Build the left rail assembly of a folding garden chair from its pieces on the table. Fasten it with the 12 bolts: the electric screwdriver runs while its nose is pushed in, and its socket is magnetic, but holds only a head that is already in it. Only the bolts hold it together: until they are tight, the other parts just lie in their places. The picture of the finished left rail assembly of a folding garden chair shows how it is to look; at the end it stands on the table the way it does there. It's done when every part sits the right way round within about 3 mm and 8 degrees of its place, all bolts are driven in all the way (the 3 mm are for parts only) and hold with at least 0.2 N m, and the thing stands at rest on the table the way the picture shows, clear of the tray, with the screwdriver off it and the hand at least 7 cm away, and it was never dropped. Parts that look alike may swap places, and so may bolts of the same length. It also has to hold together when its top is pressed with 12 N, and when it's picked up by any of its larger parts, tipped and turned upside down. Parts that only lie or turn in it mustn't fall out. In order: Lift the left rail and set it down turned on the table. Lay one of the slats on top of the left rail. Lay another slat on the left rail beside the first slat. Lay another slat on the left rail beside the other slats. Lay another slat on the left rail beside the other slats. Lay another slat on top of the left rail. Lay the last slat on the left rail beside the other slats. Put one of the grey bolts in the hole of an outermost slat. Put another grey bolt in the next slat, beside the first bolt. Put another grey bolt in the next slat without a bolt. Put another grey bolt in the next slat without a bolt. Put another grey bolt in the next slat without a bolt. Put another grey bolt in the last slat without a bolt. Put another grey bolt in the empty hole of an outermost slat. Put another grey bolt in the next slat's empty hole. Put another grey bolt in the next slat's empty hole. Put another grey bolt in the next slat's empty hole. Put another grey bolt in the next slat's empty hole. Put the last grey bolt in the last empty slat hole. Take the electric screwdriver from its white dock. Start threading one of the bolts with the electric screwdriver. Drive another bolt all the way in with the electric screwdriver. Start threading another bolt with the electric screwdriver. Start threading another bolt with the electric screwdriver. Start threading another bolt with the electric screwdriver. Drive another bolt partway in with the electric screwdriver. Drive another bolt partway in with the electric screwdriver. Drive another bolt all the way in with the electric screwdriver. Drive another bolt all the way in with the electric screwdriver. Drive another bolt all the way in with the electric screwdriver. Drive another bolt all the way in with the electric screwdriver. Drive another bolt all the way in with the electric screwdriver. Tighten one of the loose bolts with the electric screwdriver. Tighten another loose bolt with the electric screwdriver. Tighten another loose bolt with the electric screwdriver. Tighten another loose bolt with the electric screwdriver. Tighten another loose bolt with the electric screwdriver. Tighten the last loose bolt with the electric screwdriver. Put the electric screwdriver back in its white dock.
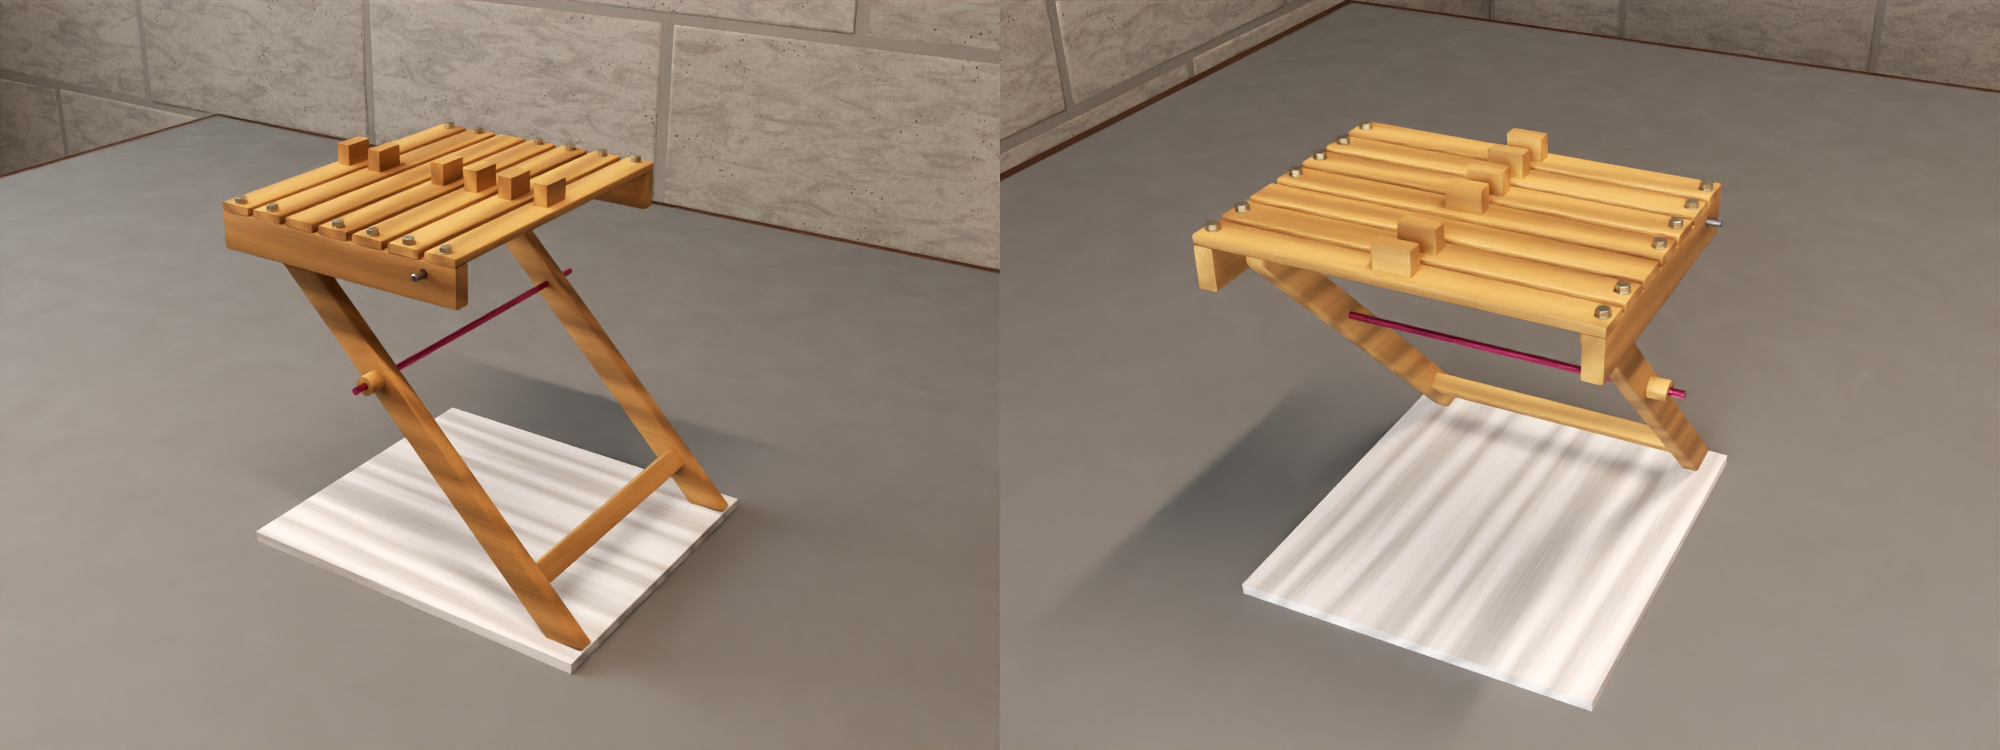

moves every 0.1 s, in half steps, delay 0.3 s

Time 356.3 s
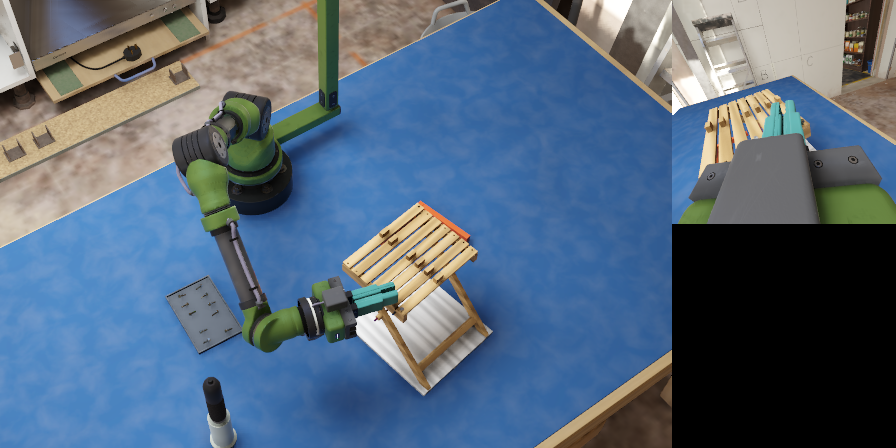C554 R529842461595498531531501405006e448801503

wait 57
R499504498
R499506498
R499508498
R500506500
R500504500
R500502500
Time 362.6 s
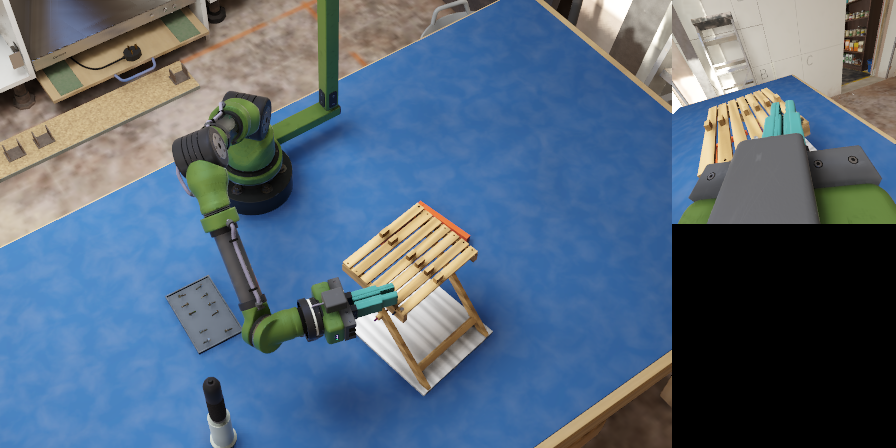C554 R529842460595498531531501405006e448802503

R500502500
R500502500
R500502500
R500502500
